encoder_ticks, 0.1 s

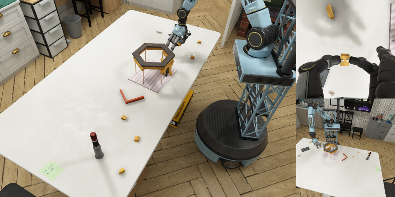R joints 48 38 19 119 -21 25 -57, 546 -294 81, 4 3 -100, 72 69 5, 19, tips 0 -25 158, 30 99 175, 0 18 160, -30 96 176. Torso joints 504. Base. Camera 581 1306 1154, 9 -67 -73, -99 -13 0
2598,2483,2267,3400,1805,2335,1396,19,0,-25,158,30,99,175,0,18,160,-30,96,176,504,0,0,2048

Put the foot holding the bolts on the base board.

2569,2429,2245,3410,1874,2359,1513,5,0,-21,157,30,96,176,0,13,158,-30,95,176,504,0,0,2048
